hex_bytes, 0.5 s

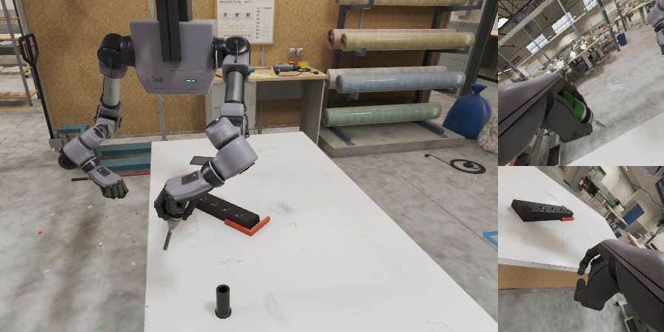R -477 694 1086, 7 100 -6, 95 -8 -30, 0, tips 15 36 108, 22 57 110, 5 43 74, -11 40 66, -27 37 59. L -175 491 706, -29 96 0, 94 28 21, 29, tips 15 -21 124, 22 -65 125, 5 -64 125, -12 -43 56, -28 -40 51. Base. Camera 831, 1 45 89, 100 -2 0

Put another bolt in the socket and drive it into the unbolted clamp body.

B788968E87A38163B7FF480080080080080080080080080080080080080080080084F62672092C877A7CDB5800800800800800800800800800800800800800800800800800800
